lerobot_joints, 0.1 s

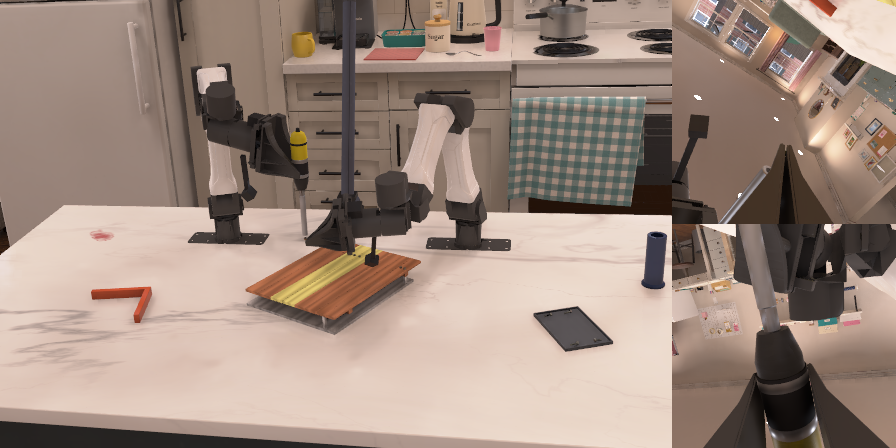R joints 22 5 89 13 37 -14, 434 -6 1070, 22 96 -18, -97 22 0, 32. L joints 18 19 118 -39 25 17, 433 9 921, 11 -99 -5, 91 13 -40, 1. Camera 2036 417 1634, -90 -20 -38, -19 98 -6
{"right_j1.pos": 22.3, "right_j2.pos": 5.5, "right_j3.pos": 89.5, "right_j4.pos": 12.6, "right_j5.pos": 36.6, "right_j6.pos": -14.5, "right_grip.pos": 42, "left_j1.pos": 18.2, "left_j2.pos": 18.8, "left_j3.pos": 117.5, "left_j4.pos": -39.3, "left_j5.pos": 24.9, "left_j6.pos": 17.2, "left_grip.pos": 2}

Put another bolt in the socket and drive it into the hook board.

{"right_j1.pos": 22.3, "right_j2.pos": 5.5, "right_j3.pos": 89.5, "right_j4.pos": 12.5, "right_j5.pos": 36.6, "right_j6.pos": -14.5, "right_grip.pos": 36, "left_j1.pos": 18.3, "left_j2.pos": 18.5, "left_j3.pos": 117.5, "left_j4.pos": -39.1, "left_j5.pos": 25.0, "left_j6.pos": 18.1, "left_grip.pos": 0}
